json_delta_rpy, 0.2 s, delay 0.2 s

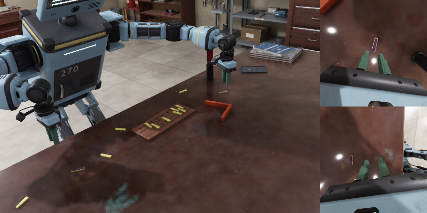R 439 -321 102, 0 0 -100, -100 0 0, 26. L 592 566 60, 1 -1 -100, -91 41 -1, 26. Base. Camera 1442 -632 731, -67 57 -48, 68 73 -8

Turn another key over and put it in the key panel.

{"left": {"position": {"x": -2.1, "y": -5.9, "z": -7.0}}}
